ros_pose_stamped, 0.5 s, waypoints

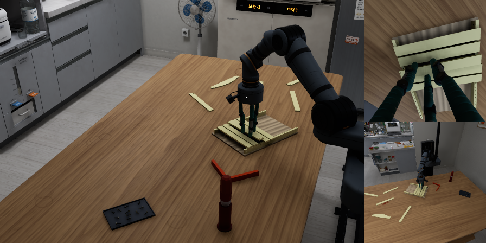R 535 -274 55, -4 3 -100, 100 -5 -4, 35. Base. Camera 182 1202 945, 35 -80 -49, -92 -39 -2
pose: {position: {x: 0.5351, y: -0.2740, z: 0.0551}, orientation: {x: -0.723, y: -0.690, z: 0.005, w: 0.024}}
gripper: {position: 0.0355}
base: {forward: 0.0000, left: 0.0000, turn_left: 0.000}

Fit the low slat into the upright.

pose: {position: {x: 0.5358, y: -0.2737, z: 0.0486}, orientation: {x: -0.723, y: -0.690, z: 0.004, w: 0.023}}
gripper: {position: 0.0306}
